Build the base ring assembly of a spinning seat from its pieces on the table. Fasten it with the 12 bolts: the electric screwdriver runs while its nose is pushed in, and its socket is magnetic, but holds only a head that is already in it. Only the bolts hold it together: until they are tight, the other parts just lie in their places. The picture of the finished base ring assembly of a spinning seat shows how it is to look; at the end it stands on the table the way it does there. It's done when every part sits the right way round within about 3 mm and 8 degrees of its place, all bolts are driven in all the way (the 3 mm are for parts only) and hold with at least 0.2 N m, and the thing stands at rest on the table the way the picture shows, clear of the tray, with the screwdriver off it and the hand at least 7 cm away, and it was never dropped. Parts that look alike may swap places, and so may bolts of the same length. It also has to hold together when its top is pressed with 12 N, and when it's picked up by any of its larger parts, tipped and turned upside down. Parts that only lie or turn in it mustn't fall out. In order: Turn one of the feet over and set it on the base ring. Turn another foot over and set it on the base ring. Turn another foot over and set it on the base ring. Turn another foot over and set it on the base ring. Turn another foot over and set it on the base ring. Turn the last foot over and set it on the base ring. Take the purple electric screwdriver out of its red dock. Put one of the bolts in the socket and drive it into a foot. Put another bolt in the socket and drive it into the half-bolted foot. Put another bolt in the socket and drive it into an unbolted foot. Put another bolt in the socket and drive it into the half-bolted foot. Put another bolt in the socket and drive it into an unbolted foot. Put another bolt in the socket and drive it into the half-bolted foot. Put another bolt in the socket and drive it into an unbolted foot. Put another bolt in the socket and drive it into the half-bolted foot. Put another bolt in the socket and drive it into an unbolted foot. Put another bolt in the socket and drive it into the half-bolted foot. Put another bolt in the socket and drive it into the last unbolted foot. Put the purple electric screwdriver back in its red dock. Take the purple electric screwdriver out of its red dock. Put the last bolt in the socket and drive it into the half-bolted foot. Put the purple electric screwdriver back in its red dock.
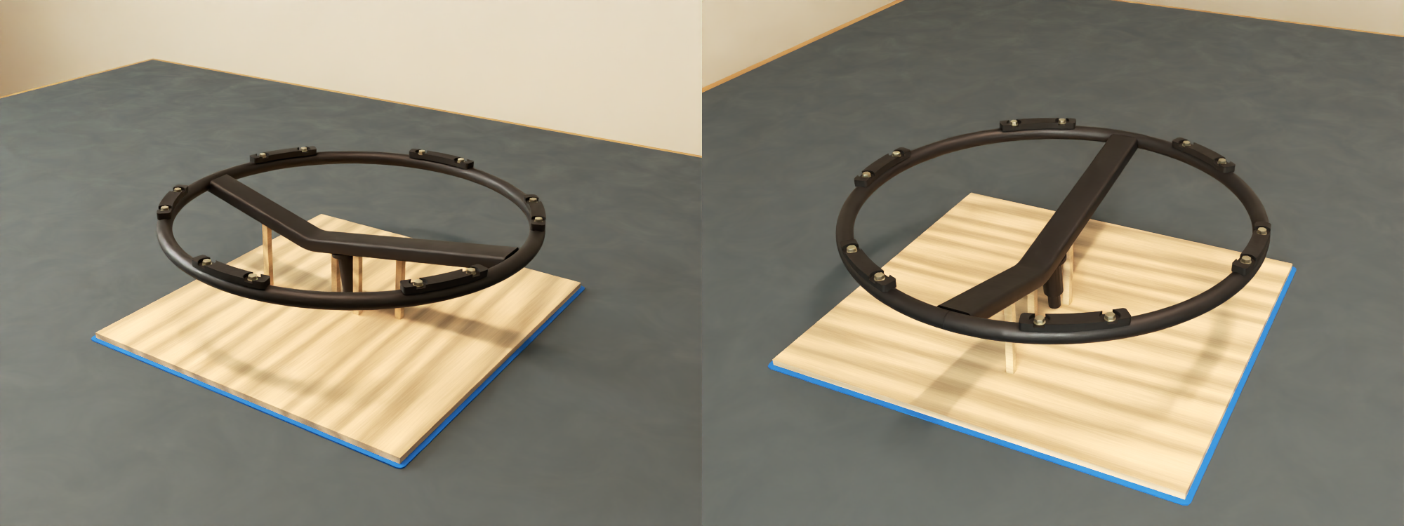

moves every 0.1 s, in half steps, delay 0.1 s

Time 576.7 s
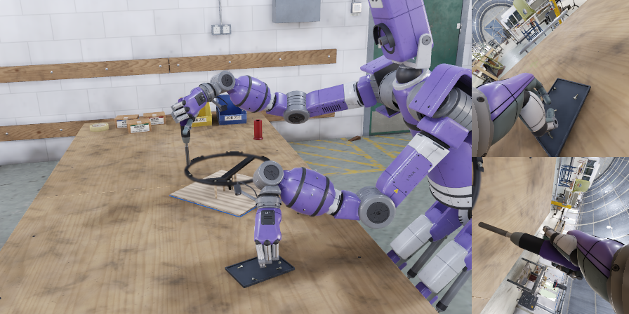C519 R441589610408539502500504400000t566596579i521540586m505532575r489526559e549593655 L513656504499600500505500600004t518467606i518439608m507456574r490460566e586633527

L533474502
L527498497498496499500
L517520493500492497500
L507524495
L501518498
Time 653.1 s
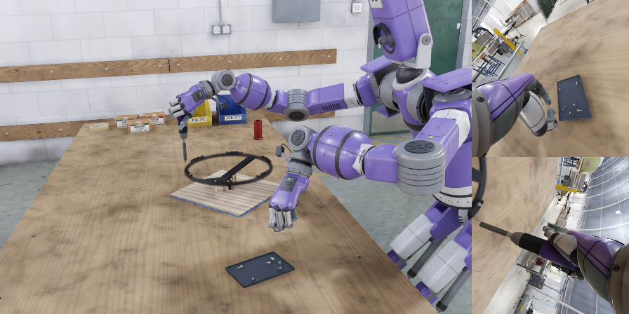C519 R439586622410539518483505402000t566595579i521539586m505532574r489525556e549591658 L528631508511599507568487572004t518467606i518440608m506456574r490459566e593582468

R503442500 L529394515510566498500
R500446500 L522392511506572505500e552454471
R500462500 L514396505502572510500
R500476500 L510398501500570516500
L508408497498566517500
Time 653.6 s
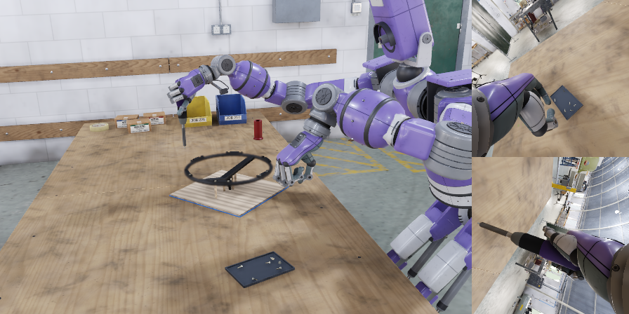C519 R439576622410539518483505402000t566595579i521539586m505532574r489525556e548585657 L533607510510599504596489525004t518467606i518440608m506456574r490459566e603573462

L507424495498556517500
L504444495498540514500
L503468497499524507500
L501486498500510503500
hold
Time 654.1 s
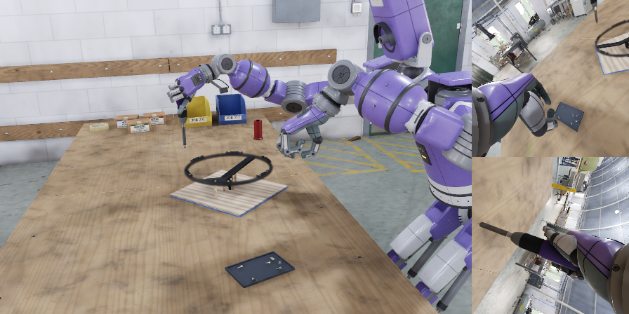C519 R439575622410539518483505402000t566595579i521539586m505532574r489525556e548585657 L534592509500600500599500488004t518467606i518440608m506456574r490459566e612569459

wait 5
L500500500
hold
hold
hold
hold
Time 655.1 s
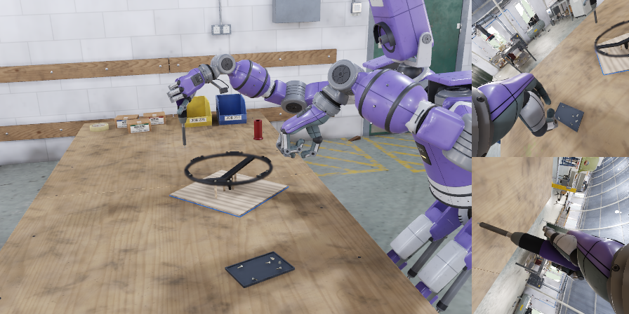C519 R439575622410539518483505402000t566595579i521539586m505532574r489525556e548585657 L534592509500600500599500488004t518467606i518440608m506456574r490459566e612569459

Lt499501502i499498503
Lt500509511i498488512
Lt500521517i496471517
Lt501538515i497462512
Lt498535506i500469502
Lt498521500
Lt497509498
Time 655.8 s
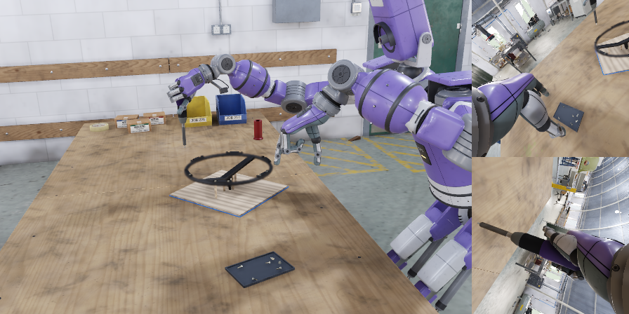C519 R439575622410539518483505402000t566595579i521539586m505532574r489525556e548585657 L534592509500600500599500488064t517506625i515398625m506456574r490459566e612569459

hold
hold
hold
B500497500
B500493500
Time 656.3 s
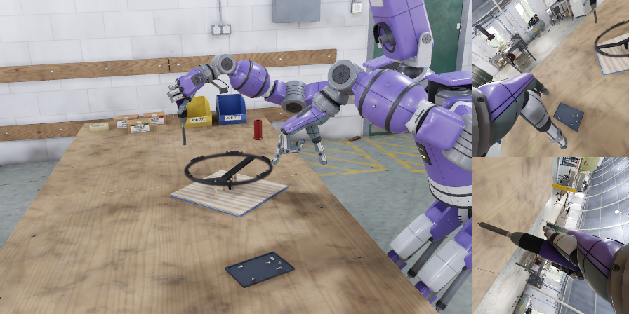C519 R439575622410539518483505402000t566595579i521539586m505532574r489525556e548585657 L534592509500600500599500488069t515512623i516399625m506456574r490459566e612569459

B500488500
B500484500
B500480500
B500476501
B500473501
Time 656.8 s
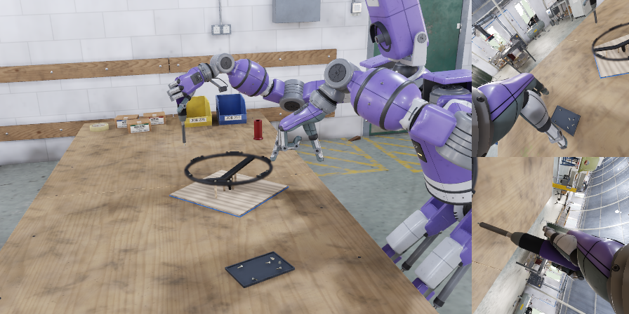C519 R438575629410539518483505402000t566595579i521539586m505532574r489525556e547585663 L533592516500600500599500488069t515512623i516399625m506456574r490459566e611569465

B501470501
B501468500
B500465500
B500464500
B500462501
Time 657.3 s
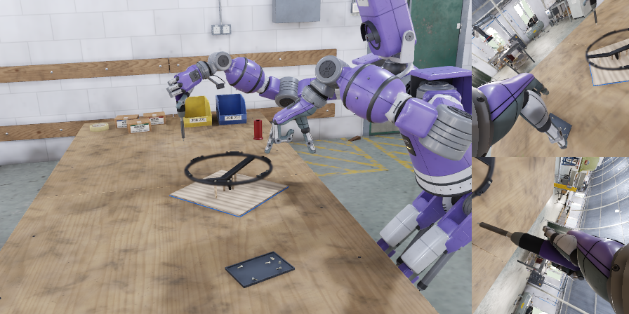C519 R434575647410539518483505402000t566595579i521539586m505532574r489525556e543585682 L530592534500600500599500488069t515512623i516399625m506456574r490459566e608569484

B500460501
B500460501
B501459500
B501460500
B500460501
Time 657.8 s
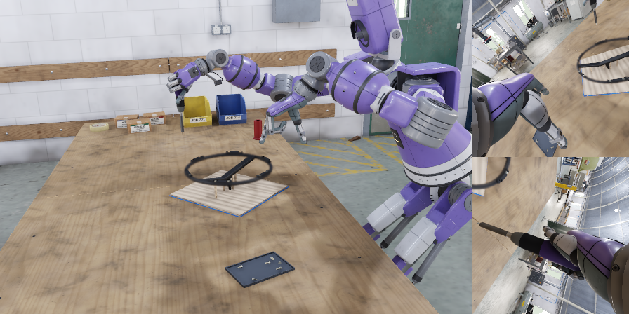C519 R431575667410539517483505402000t566595579i521539586m505532574r489525556e540585703 L527592554500600500599501488069t515512623i516399625m506456574r490459566e605569505

B500462501
B500464501
B501465500
B500468500
B500470500
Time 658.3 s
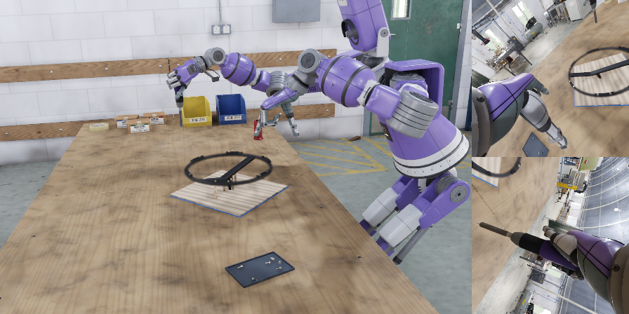C519 R428575685410539517484505402000t566595579i521539586m505532574r489525556e536585721 L523592573500600500599500489069t515512623i516399625m506456574r490459566e602569523

B500473501
B500477501
B500480500
B500484500
B501488500
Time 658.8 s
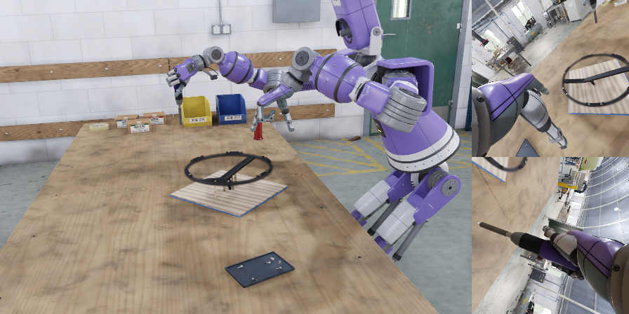C519 R426575696410539517484505401000t566595579i521539586m505532574r489525556e535585730 L522592583500600500599500489069t515512623i516399625m506456574r490459566e600569533

B500492500
B500496500
B505499500
L501500498 B513500500
B517500500
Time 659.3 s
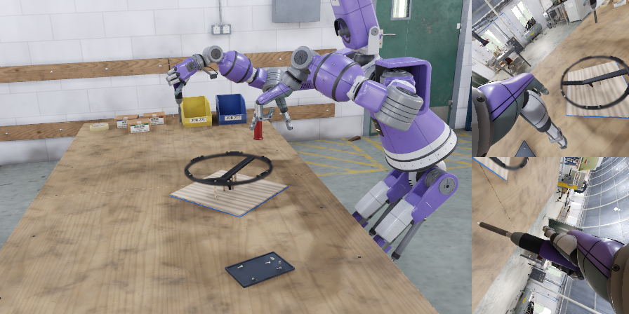C519 R424574698409539517484505401000t566595579i521539586m505532574r489525556e532585734 L520591586499600500599501489069t515512623i516399625m506456574r490459566e598569536

B512500500
hold
hold
hold
hold
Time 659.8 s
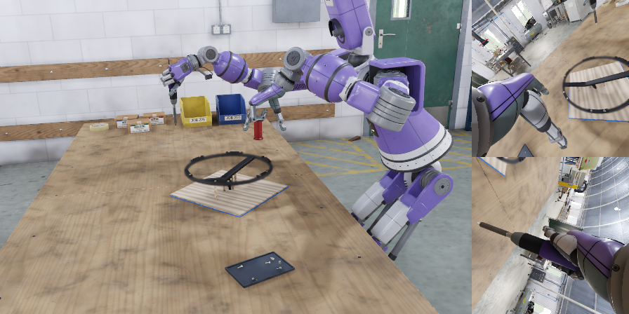C519 R421575698409539517484505401000t566595579i521539586m505532574r489525556e529585733 L517592585499600500599501489069t515512623i516399625m506456574r490459566e595569536

hold
hold
R503496500
hold
hold
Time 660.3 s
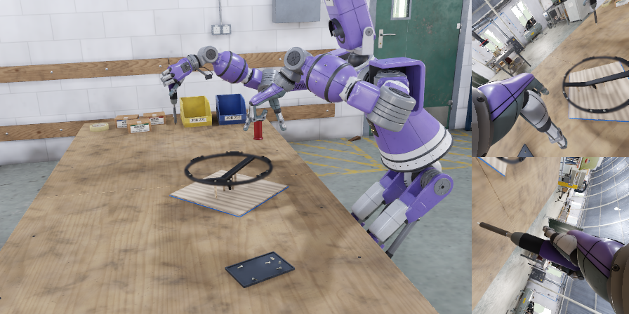C519 R420575698409539517484505401000t566595579i521539586m505532574r489525556e529585733 L516592585500600500599500489069t515512623i516399625m506456574r490459566e595569536

hold
hold
hold
hold
hold
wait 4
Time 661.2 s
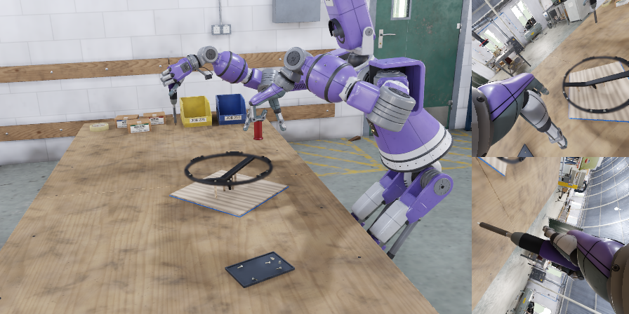C519 R420575698410539517484505401000t566595579i521539586m505532574r489525556e529585733 L516592585500600500599500489069t515512623i516399625m506456574r490459566e595569536

hold
L499500502t500498500i499502500
L488502505500496503500t500492501i499507500
L474508512500492503500t500488501i500510500
L450516523500486506500t500485501
L428524533501482508500t500487500i500508499
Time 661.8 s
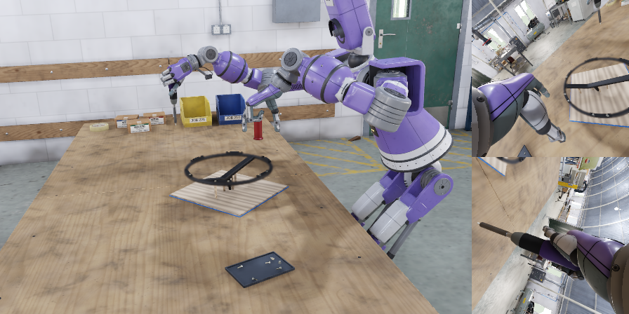C519 R420575698410539517484505401000t566595579i521539586m505532574r489525556e529585733 L511593587498600500600502494051t515500624i515410626m506456574r490459566e589570538

L413530535502478510500t500488500i500511500
L406534537502476510500t500488500i500512500
L405536542502476507500t500489500i500512500
L411538547502478504500t500490500i500512500e419512556
L408540550503480500500t500491500i500512500
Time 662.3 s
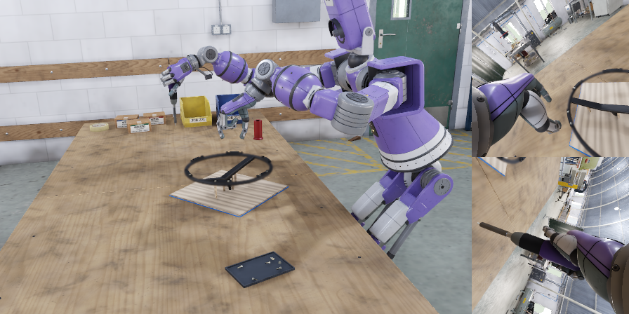C519 R420575698410539517484505402000t566595579i521539586m505532574r489525556e529585733 L488602598492600501599508514025t515482624i515427626m506456574r490459566e569574549

L407538551503482497500t500491500i500506500
L407538551502484494500t500500499i500503499
L407542554501486490500t501492498i501511497m500500498r500500499
L410546551501488487500t501485496i502518495m500500497r500500497
L415548548500490484500t502479494i503521493m500500497e438496616
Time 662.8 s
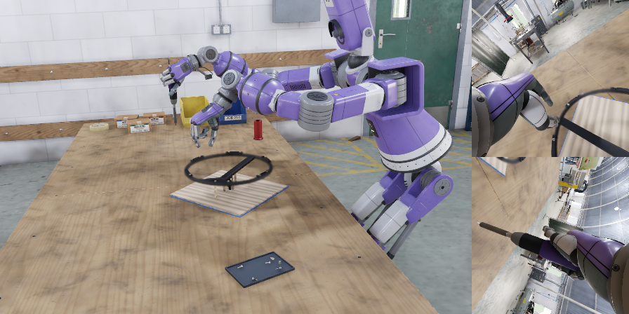C519 R420575698410539517484505402000t566595579i521539586m505532574r489525556e529585733 L464612611500600502596499527005t516469623i516443623m506456572r490459565e549577572

L426550542500492484500t501484495m500500497r500500497
L438548534499494489500t499509504i498485505m500500502r500500503
L462554519500496494500
L481556510t499510503i498486504r500500503
L493550499m500500502
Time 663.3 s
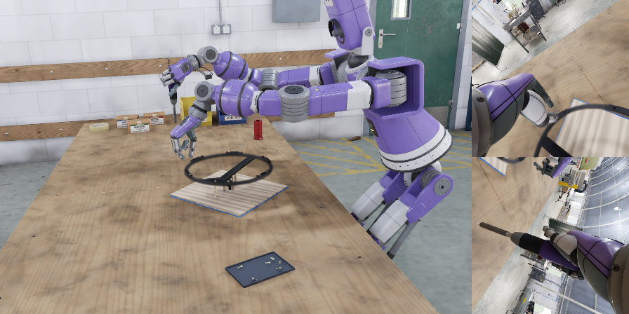C519 R420575698410539517484505401000t566595579i521539586m505532574r489525556e529585733 L452626618510599503594489532009t515470624i516436625m506456573r490459566e540578596

L497538497m500500501
L498522499
hold
hold
hold
hold
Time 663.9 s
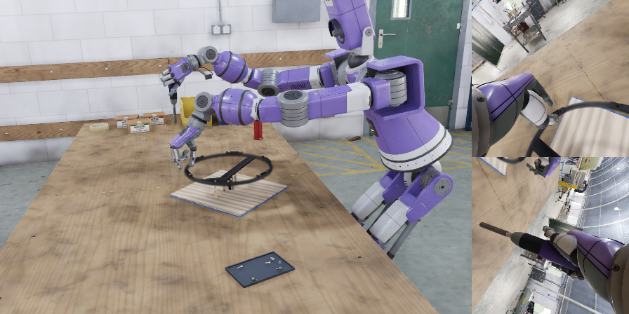C519 R420575698410539517484505401000t566595579i521539586m505532574r489525556e529585733 L451631618509600503594490531011t515472624i515435626m506456574r490459566e540581596

hold
hold
hold
hold
hold
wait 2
